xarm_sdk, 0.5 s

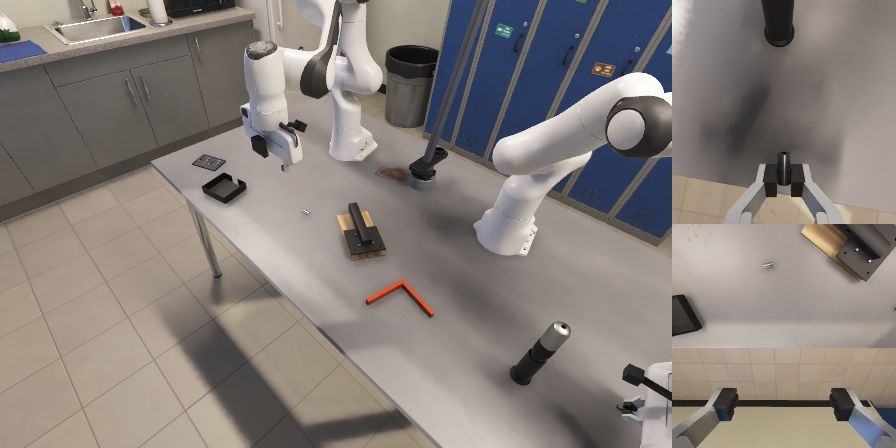R 577 -130 305, 0 0 -100, 0 100 0, 80. L 407 799 82, 8 -48 -88, -99 -17 0, 11. Camera 1023 556 841, -51 -51 -69, -72 69 2
right.set_servo_cartesian([576.7, -129.6, 304.8, -179.9, 0.1, -179.9])
right.set_gripper_position(850)
left.set_servo_cartesian([407.2, 798.7, 82.1, -180.0, -28.8, -80.4])
left.set_gripper_position(115)

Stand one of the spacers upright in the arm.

right.set_servo_cartesian([576.6, -129.4, 304.9, -179.9, 0.1, -179.9])
left.set_servo_cartesian([410.8, 770.6, 202.4, -179.9, -25.2, -77.7])
left.set_gripper_position(0)
